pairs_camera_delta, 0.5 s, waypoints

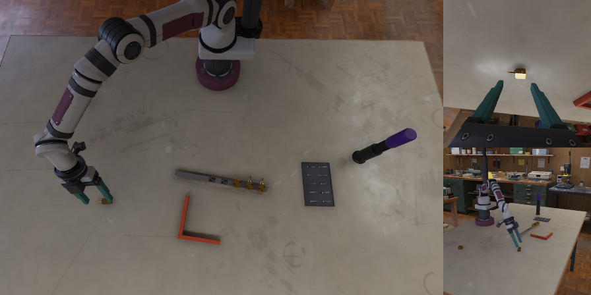R -376 157 704, 3 67 74, 100 -8 4, 60. Camera 781, 1 -30 -95

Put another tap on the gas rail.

position x=-4 y=+15 z=+37 rotation rx=-0.5 ry=-0.9 rz=-1.7
